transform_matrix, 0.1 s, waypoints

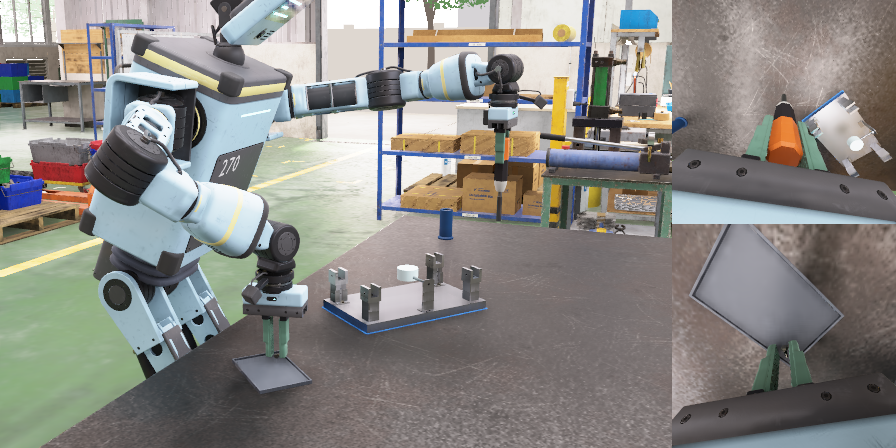R 324 -350 20, 1 0 -100, -100 -9 -1, 15. L 676 263 309, 1 0 -100, -15 -99 0, 30. Base. Camera 789 -1570 558, -27 94 -22, 96 28 0
right matrix: 0.088 -0.996 0.005 0.324 -0.996 -0.088 0.000 -0.350 0.000 -0.005 -1.000 0.020; gripper: 0.015
left matrix: 0.989 -0.151 0.007 0.676 -0.150 -0.989 -0.004 0.263 0.007 0.003 -1.000 0.309; gripper: 0.030
base: 0.000 0.000 0.000

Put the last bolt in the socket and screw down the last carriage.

right matrix: 0.088 -0.996 0.005 0.324 -0.996 -0.088 0.000 -0.351 0.000 -0.005 -1.000 0.019
left matrix: 0.989 -0.150 0.007 0.675 -0.150 -0.989 -0.004 0.263 0.008 0.003 -1.000 0.310; gripper: 0.000
base: 0.000 0.000 0.001
